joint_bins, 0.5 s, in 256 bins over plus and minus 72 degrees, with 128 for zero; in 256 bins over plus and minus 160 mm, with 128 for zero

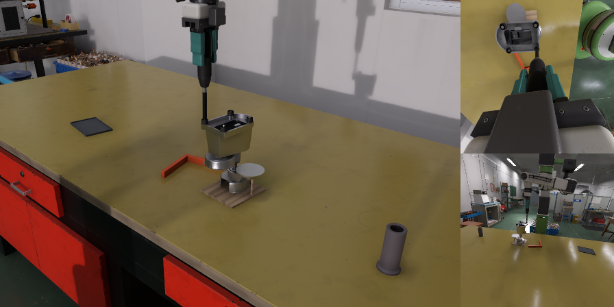R joints -39 84 86 135 -89 -97 -12, 581 -120 1114, 0 0 -100, -99 -11 0, 33. Torso joints 535. Base. Camera -114 -842 1346, 67 61 -43, 68 -73 2

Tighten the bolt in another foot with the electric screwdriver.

128 127 129 128 129 128 128 0 128 128 128 128
